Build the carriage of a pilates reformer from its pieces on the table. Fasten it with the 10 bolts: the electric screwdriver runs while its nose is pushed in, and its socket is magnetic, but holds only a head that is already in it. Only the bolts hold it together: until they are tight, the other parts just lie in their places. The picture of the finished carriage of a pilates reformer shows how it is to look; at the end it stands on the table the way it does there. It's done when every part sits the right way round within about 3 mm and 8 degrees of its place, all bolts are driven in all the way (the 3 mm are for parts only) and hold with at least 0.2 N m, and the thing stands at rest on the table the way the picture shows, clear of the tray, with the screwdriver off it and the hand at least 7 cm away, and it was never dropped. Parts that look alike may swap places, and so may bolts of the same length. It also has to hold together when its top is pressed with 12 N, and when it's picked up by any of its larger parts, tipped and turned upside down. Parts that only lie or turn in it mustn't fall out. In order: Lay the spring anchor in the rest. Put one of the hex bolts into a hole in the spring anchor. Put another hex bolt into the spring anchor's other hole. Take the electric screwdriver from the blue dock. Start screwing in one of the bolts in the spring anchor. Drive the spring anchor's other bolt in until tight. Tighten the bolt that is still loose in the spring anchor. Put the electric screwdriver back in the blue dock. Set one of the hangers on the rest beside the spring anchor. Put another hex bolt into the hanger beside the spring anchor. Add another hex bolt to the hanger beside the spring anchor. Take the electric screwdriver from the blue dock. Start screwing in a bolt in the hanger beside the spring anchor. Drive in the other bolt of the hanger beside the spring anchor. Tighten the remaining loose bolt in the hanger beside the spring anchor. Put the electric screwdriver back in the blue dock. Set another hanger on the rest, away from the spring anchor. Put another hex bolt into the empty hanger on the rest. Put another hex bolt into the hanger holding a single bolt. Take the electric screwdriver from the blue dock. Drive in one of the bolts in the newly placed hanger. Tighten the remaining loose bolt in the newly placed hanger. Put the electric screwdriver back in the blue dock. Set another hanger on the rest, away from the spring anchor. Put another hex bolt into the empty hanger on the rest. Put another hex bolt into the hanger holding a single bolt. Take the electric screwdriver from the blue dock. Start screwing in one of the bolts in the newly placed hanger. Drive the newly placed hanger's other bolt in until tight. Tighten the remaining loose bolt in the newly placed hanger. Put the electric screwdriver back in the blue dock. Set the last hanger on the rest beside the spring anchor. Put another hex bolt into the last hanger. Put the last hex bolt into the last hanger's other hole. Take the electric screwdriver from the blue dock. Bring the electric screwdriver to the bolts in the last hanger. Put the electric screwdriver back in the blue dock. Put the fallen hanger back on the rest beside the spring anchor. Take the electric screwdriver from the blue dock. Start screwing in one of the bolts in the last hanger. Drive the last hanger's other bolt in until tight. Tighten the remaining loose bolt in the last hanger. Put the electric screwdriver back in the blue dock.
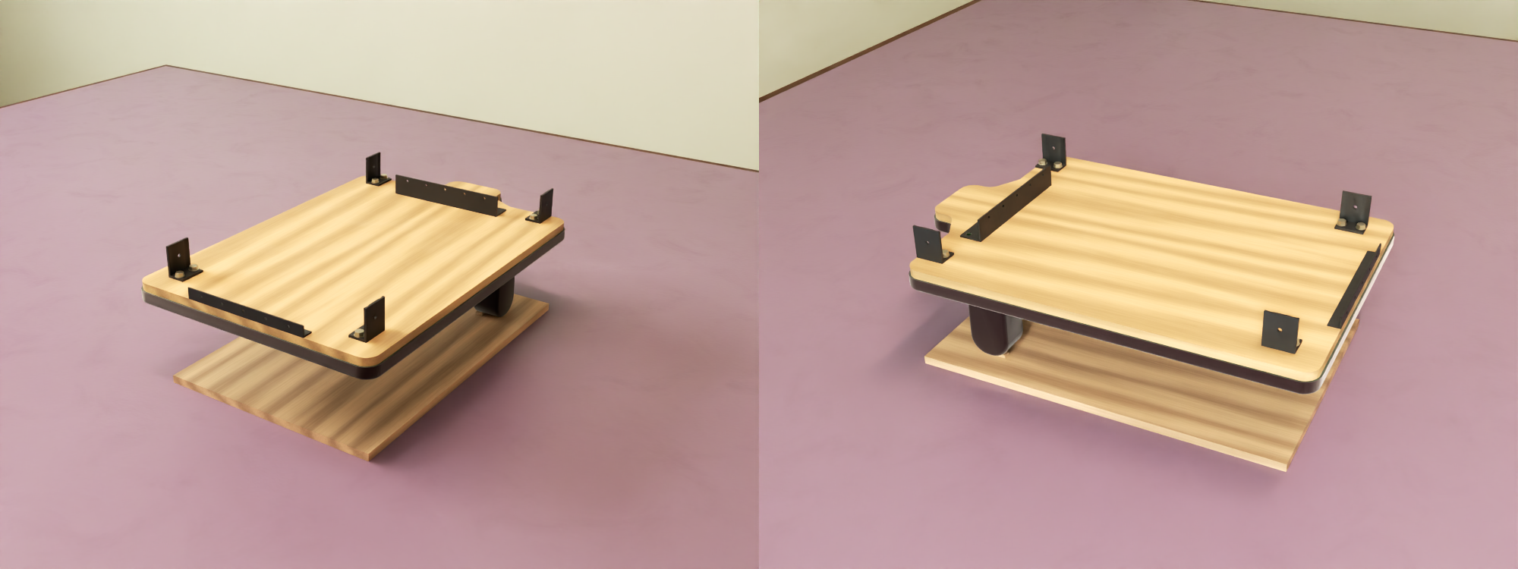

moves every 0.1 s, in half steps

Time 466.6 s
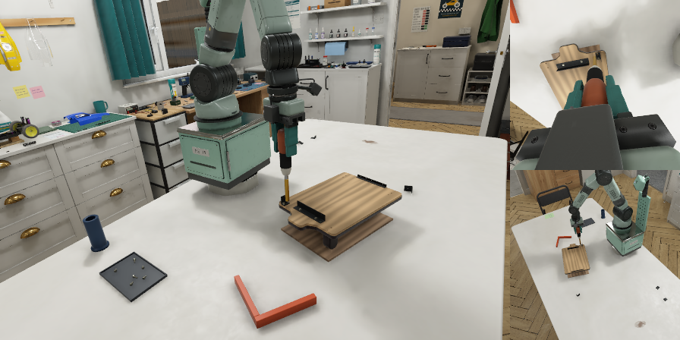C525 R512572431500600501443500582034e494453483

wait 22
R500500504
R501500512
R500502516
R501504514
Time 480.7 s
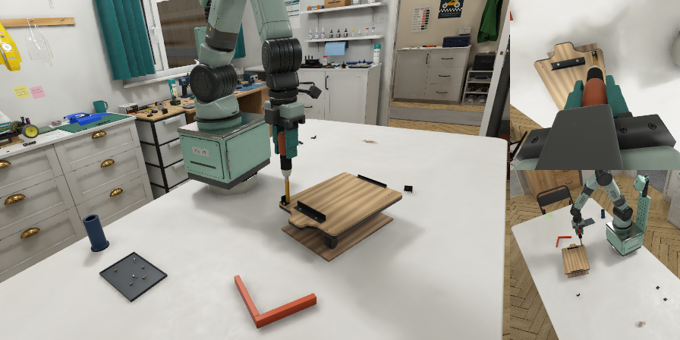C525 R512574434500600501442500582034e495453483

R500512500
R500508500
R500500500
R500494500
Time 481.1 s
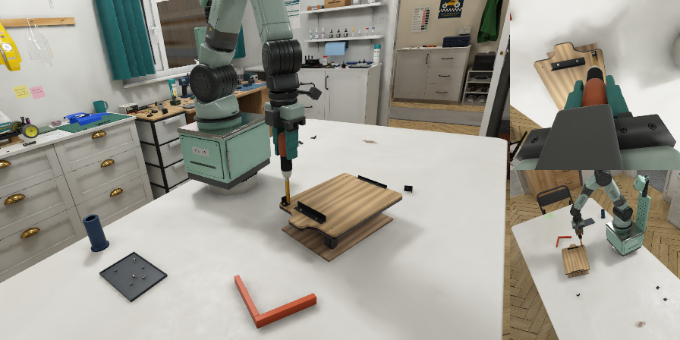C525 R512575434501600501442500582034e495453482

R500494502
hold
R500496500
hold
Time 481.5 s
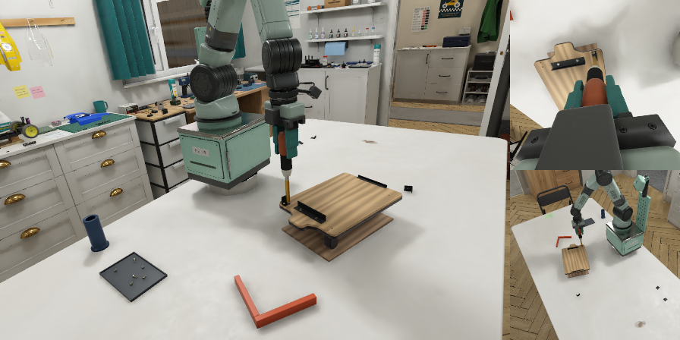C525 R512574434500600500442500582034e495453483

hold
hold
hold
hold
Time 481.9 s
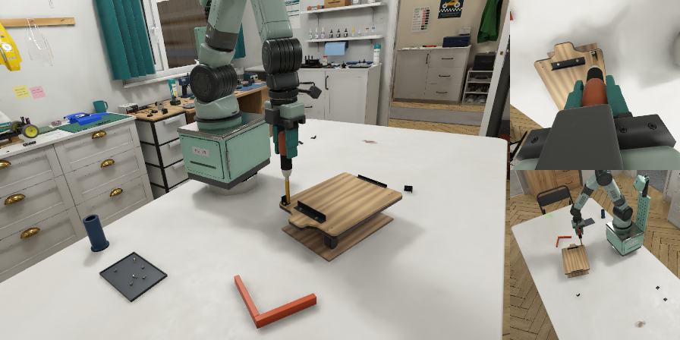C525 R512574434500600500442500582034e495453483

hold
hold
hold
hold
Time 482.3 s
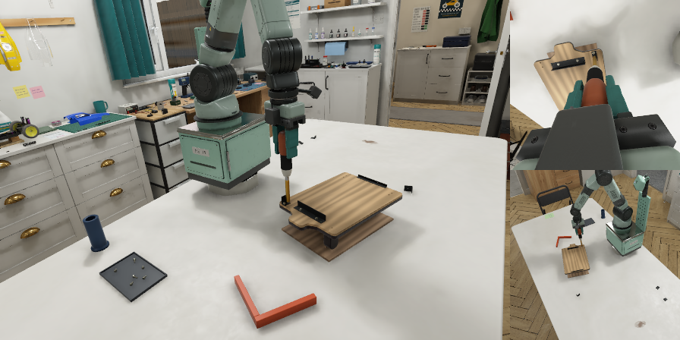C525 R512574434500600500442500582034e495453483

hold
hold
hold
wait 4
R500504500
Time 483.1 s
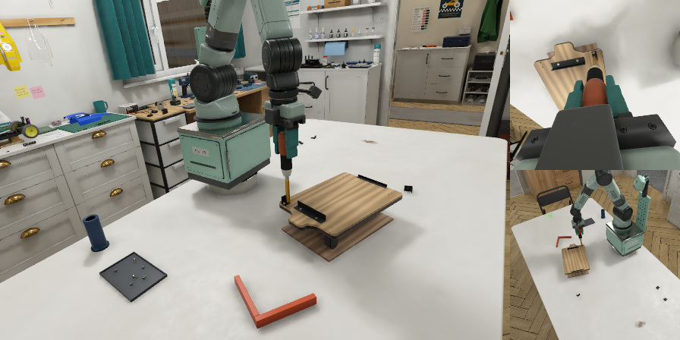C525 R512574434500600500442500582034e495453483

R500510500
R500512500
hold
hold
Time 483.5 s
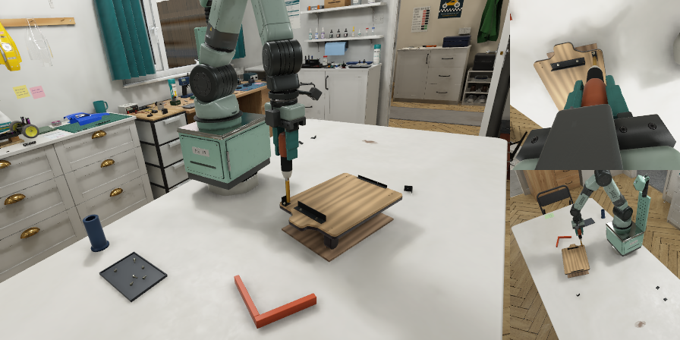C525 R513575434500600501443500582034e496453482

hold
R498500502
R498494502
R500494500
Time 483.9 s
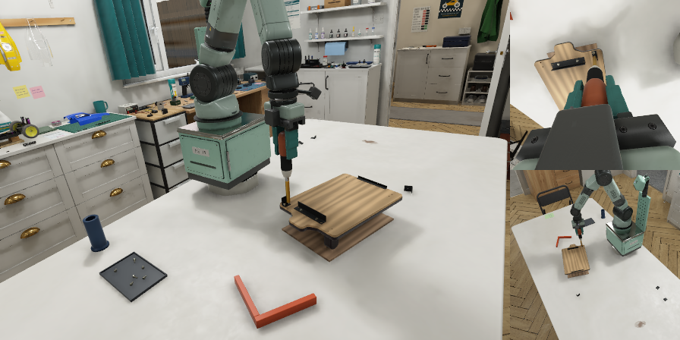C525 R512575434501600500442500582034e495453483

R500494500
hold
hold
hold
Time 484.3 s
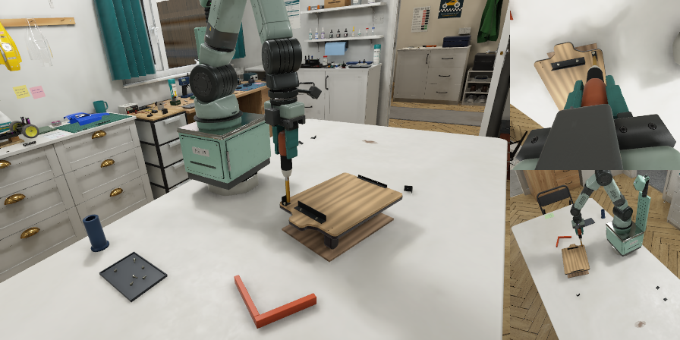C525 R512575434501600500442500582034e495453483

hold
hold
hold
hold
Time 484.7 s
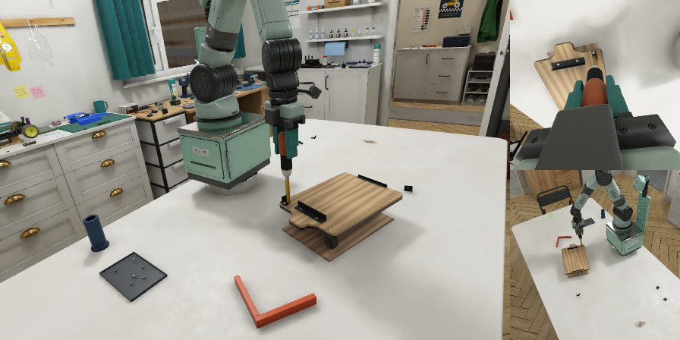C525 R512575434501600500442500582034e495453483

hold
hold
hold
hold
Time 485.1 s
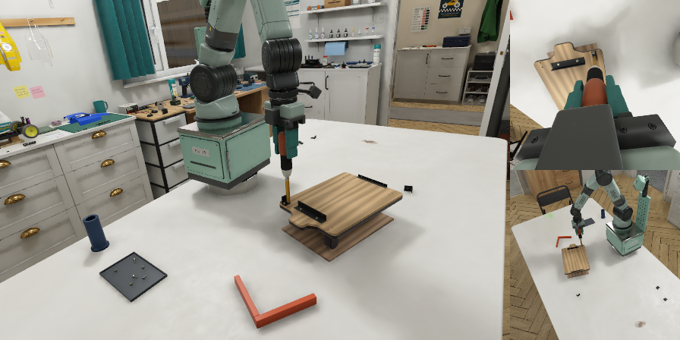C525 R512574434501600500442500582034e495453483

hold
hold
hold
hold
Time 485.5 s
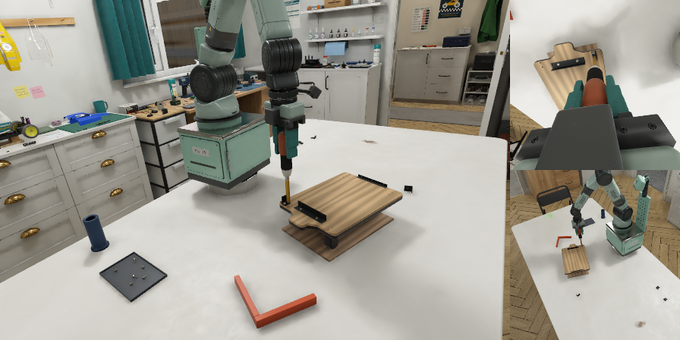C525 R512574434501600500442500582034e495453483

hold
hold
hold
R500504500
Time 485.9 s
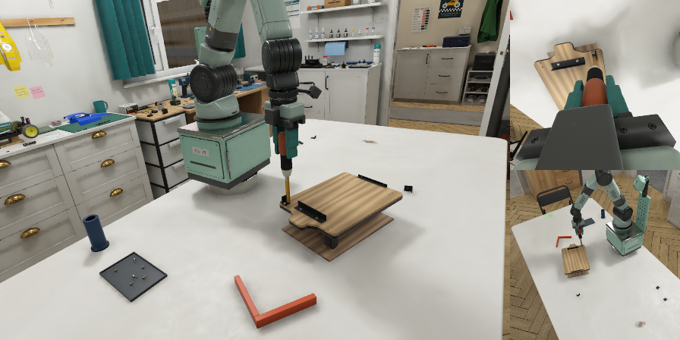C525 R512574434501600500442500582034e495453483

R500512500
R500512500
hold
hold
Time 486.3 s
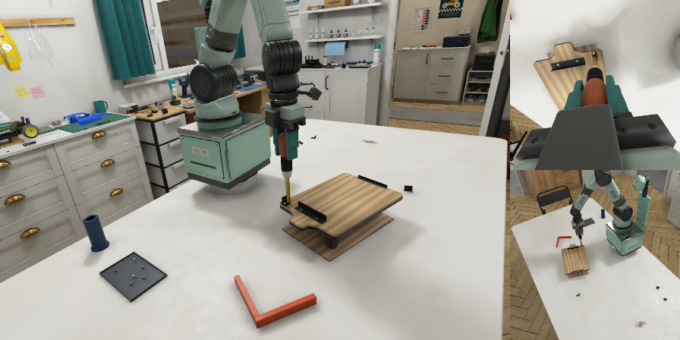C525 R513575434501600501442500582034e496453482

hold
hold
hold
R500498500
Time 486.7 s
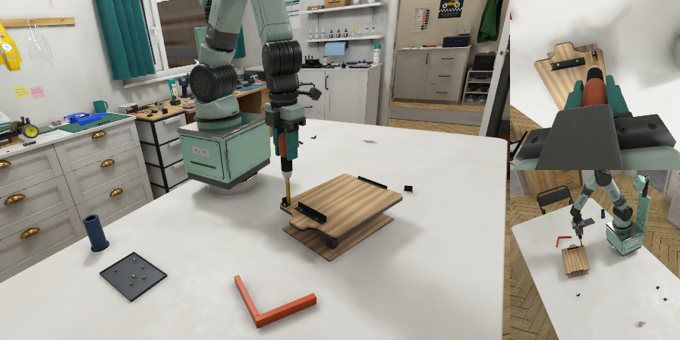C525 R513576434501600501442500582034e496453482

R500492502
R500494502
hold
hold
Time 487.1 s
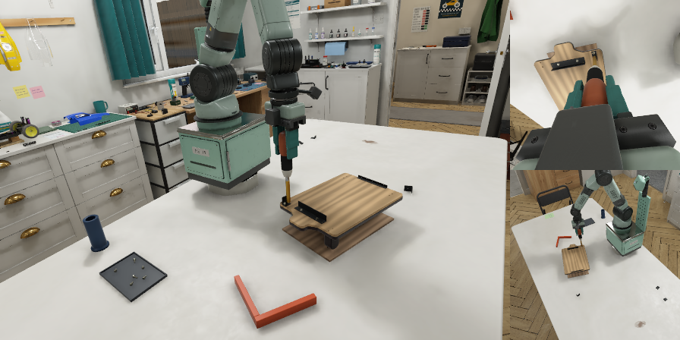C525 R513575434501600500442500582034e495453483

hold
hold
hold
hold
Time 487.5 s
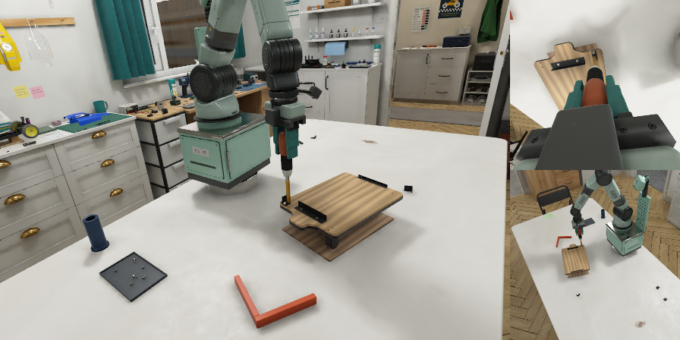C525 R513575434501600500442500582034e495453483

hold
hold
hold
hold
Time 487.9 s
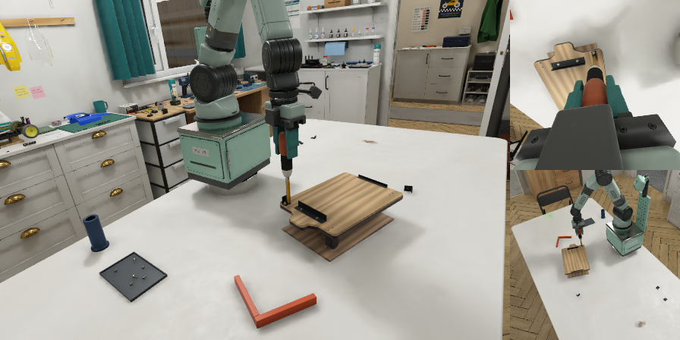C525 R513575434501600500442500582034e495453483

hold
hold
hold
hold
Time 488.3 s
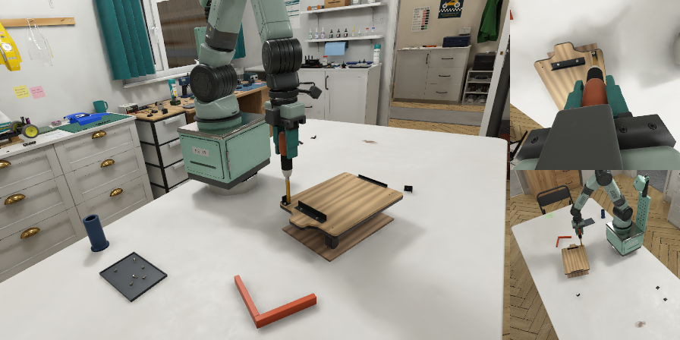C525 R513575434501600500442500582034e495453483

hold
hold
hold
hold
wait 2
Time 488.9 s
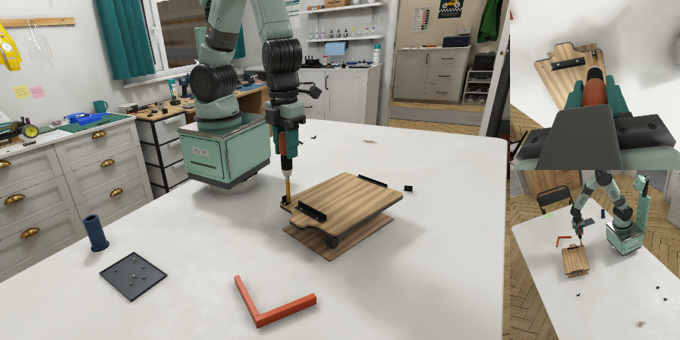C525 R513575434501600500442500582034e495453483

R500502500
R500508500
R500512500
R500510500
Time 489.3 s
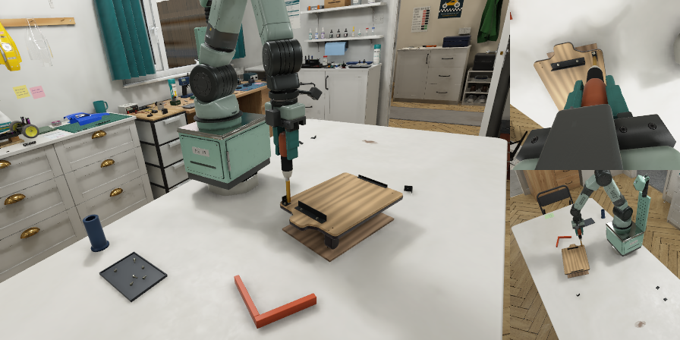C525 R513575434501600500442500582034e496453482

R500506500500500502500
R500506500
hold
hold
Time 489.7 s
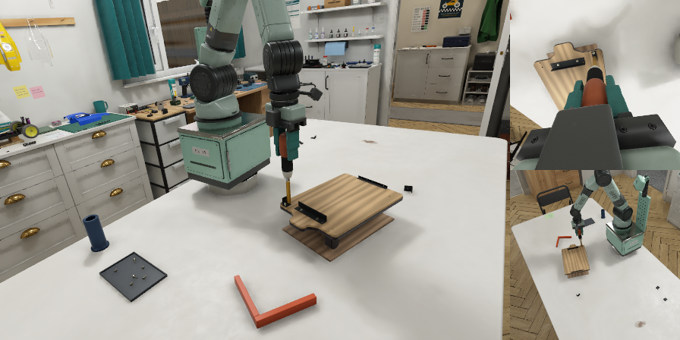C525 R513576434501600501442500582034e496453482

R498502500
R498496500
R500492500
hold
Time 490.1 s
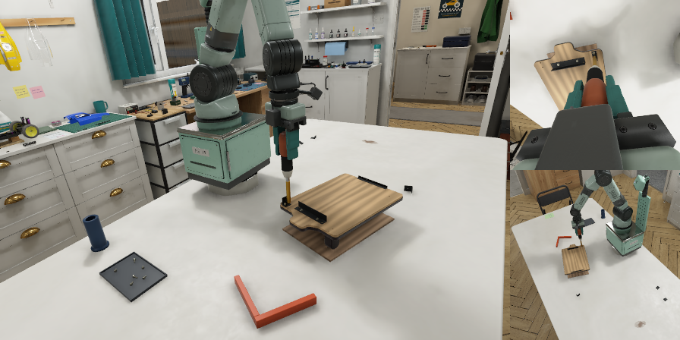C525 R513575434500600501442500582034e496453482

hold
R498496500
hold
hold
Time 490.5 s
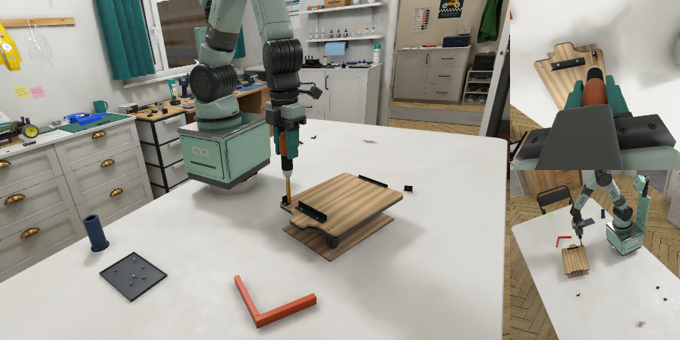C525 R513575434501600501442500582034e495453483

hold
hold
hold
hold
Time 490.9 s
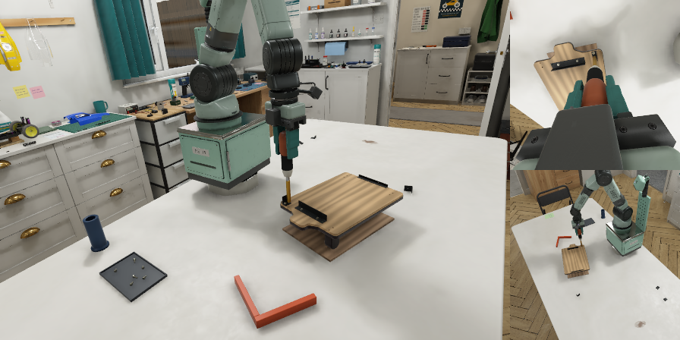C525 R513575434501600501442500582034e495453483

hold
hold
hold
hold
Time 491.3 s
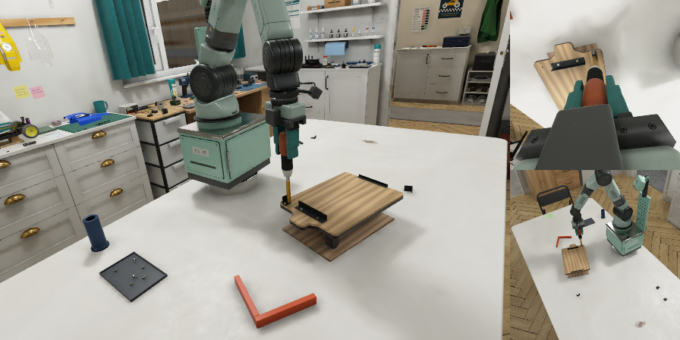C525 R513575434501600501442500582034e495453483

hold
hold
hold
hold
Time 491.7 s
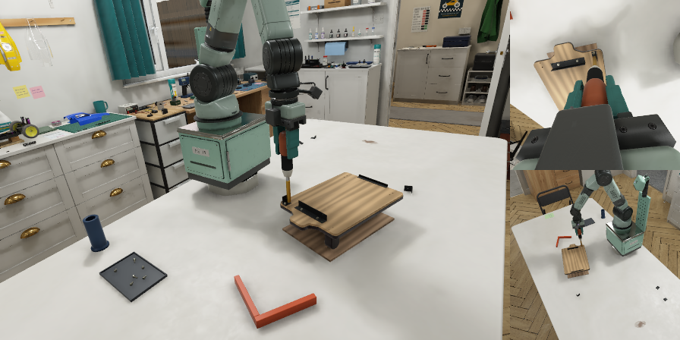C525 R513575434501600501442500582034e495453483

hold
hold
hold
hold
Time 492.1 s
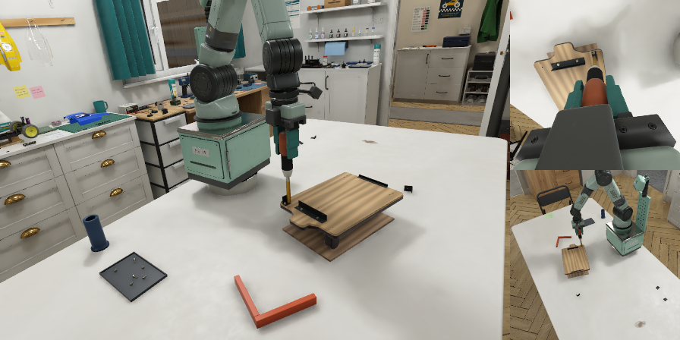C525 R513575434501600501442500582034e495453483

hold
R500504500
R500510500
R500512500
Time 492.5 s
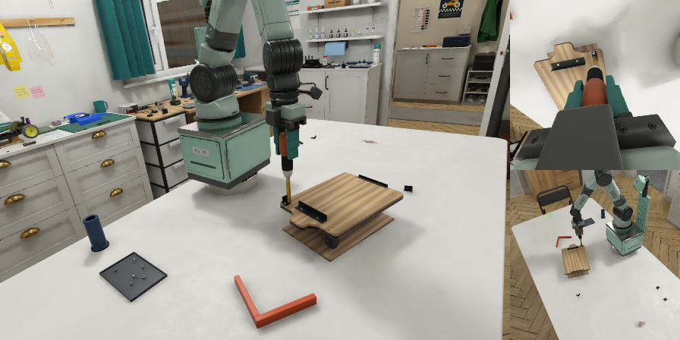C525 R513575434501600501442500582034e496453482

hold
hold
hold
hold
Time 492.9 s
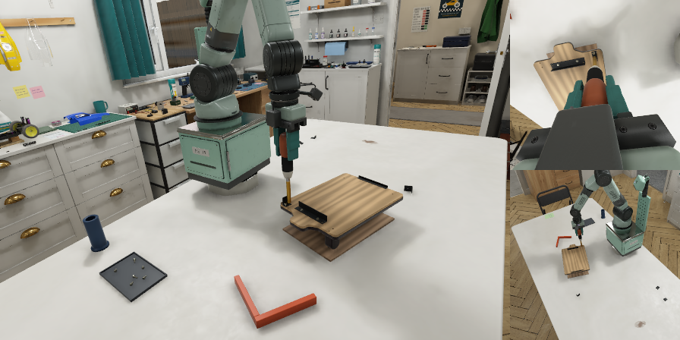C525 R513576434501600501442500582034e496453482

hold
R500500500
R500494500
R500492502
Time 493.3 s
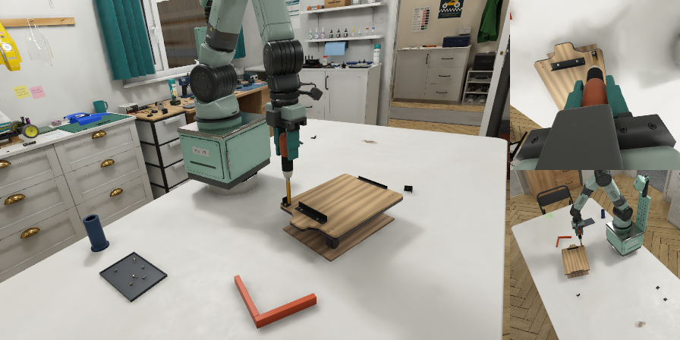C525 R513575434500600501442500582034e496453482

hold
R498496500
hold
hold
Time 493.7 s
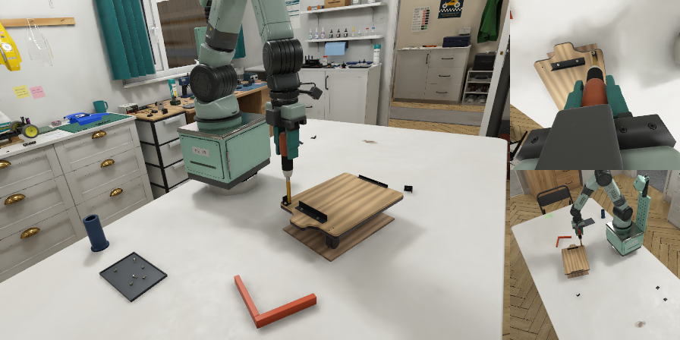C525 R513575434501600500442500582034e495453483

hold
hold
hold
hold
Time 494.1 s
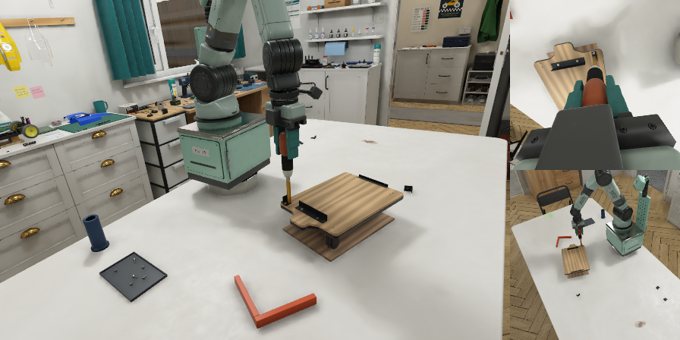C525 R513575434501600500442500582034e495453483

hold
hold
hold
hold
